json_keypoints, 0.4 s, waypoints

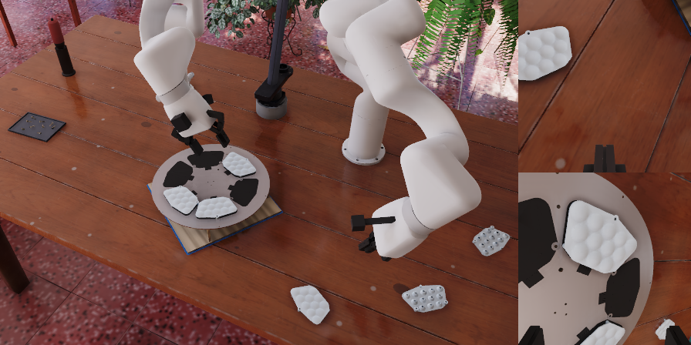R 385 8 160, -2 54 -84, -18 82 54, 80. L 491 467 134, 0 -49 -87, -85 -46 26, 0. Camera 1195 552 1015, -64 -32 -70, -44 90 0
{"right": {"points": [386.8, -57.0, 260.9, 393.7, -32.8, 133.4, 376.2, 49.5, 187.1]}, "left": {"points": [490.5, 526.2, 238.6, 482.3, 462.7, 136.6, 499.3, 471.8, 131.5]}}

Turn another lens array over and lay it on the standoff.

{"right": {"points": [387.2, -57.5, 260.9, 394.0, -33.3, 133.4, 376.6, 49.0, 187.2]}, "left": {"points": [491.6, 565.7, 209.4, 467.2, 521.7, 96.0, 517.7, 558.3, 88.4]}}
